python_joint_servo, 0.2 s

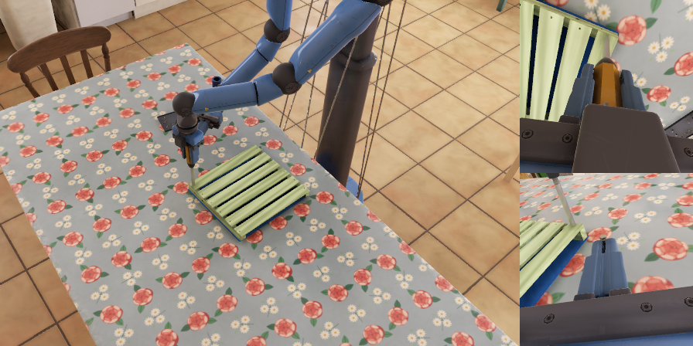R joints 13 -6 55 117 -49 43, 474 -154 89, 85 49 -18, 50 -87 0, 2. L joints -23 35 53 0 -88 38, 588 3 180, 0 0 -100, 26 -96 0, 29. Torso joints 826. Base. Camera 1132 1090 1414, -41 -54 -74, -81 59 2
right.servo_j([0.231, -0.111, 0.964, 2.040, -0.860, 0.759])
right.gripper.move(0.002)
left.servo_j([-0.399, 0.603, 0.928, -0.007, -1.533, 0.665])
left.gripper.move(0.029)
torso.move(0.826)
base.move(0.000, 0.000, 0.000)

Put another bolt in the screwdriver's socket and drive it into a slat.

right.servo_j([0.231, -0.109, 0.962, 2.040, -0.860, 0.759])
right.gripper.move(0.000)
left.servo_j([-0.397, 0.606, 0.908, -0.002, -1.514, 0.662])
left.gripper.move(0.000)
